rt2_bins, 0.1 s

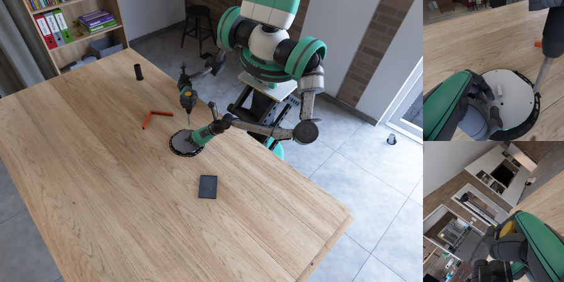R 441 -42 1004, -13 99 9, 99 12 9, 0, tips 36 65 102, 20 35 71, 5 34 70, -9 31 65, -22 30 62. L 480 -39 792, -11 -49 -87, -98 22 0, 3, tips 17 -34 106, 18 -60 108, 6 -44 74, -10 -40 66, -21 -39 60. Base. Camera 1036 639 1774, -46 -47 -75, -72 69 1

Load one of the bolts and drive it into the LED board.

0 128 128 126 128 128 128 255 128 128 128 128 128 128 128 128 128 128 128 128 128 128 128 128 128 128 128 128 128 245 128 128 128 128 128 128 128 128 128 128 128 128 128 128 128 128 128 128
